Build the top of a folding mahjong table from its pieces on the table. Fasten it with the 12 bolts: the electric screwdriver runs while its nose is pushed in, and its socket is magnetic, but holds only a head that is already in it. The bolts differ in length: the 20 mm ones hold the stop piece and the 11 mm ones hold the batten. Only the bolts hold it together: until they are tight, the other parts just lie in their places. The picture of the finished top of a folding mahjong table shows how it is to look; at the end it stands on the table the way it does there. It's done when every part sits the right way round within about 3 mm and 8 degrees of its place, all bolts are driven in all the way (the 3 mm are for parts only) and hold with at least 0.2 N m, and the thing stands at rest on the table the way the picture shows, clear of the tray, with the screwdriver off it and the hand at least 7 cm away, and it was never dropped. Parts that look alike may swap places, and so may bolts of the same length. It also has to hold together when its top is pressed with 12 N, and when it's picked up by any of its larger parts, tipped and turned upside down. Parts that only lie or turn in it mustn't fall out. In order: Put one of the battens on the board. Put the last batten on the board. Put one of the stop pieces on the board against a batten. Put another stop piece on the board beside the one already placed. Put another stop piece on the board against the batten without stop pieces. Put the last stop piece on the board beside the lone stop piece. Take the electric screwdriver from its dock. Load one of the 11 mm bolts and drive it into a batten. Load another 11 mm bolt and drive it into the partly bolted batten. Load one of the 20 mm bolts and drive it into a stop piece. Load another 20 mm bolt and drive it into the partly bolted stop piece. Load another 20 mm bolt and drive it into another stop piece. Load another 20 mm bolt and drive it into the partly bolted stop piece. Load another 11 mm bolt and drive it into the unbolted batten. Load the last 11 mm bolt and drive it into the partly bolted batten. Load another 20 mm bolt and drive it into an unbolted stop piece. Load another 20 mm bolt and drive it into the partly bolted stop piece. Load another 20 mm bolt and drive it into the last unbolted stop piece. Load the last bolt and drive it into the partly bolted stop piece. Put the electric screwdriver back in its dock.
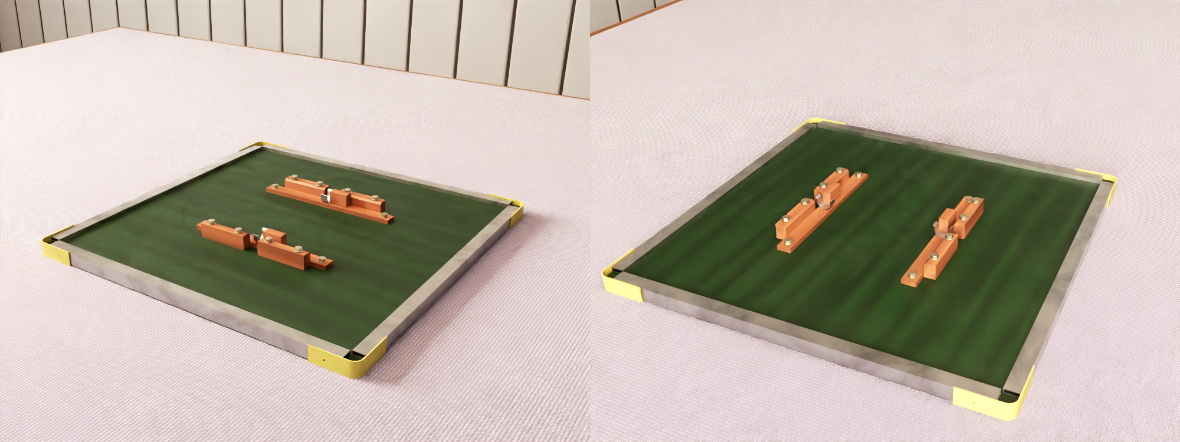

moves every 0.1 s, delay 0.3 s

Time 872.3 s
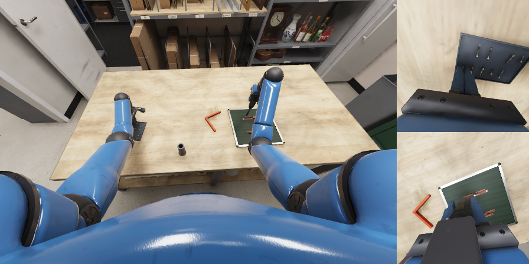C559 R585650398504594534599500488037e567632309 L389694385488599501491500400006e422622310

R498498497 L501500499500500494500
R500498496 L501502499500500497500
R502498497 L501502500
R501499499
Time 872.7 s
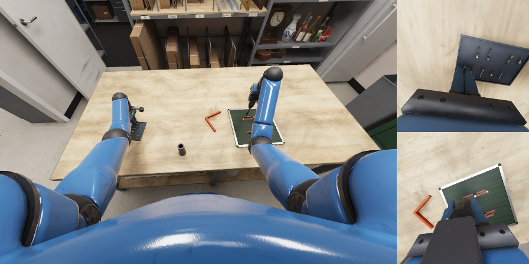C559 R584650398505594534599499488037e567632309 L390695385496600500491499400006e420619312

R500499501 L500501500500500500494
R500500501
R500500500
hold
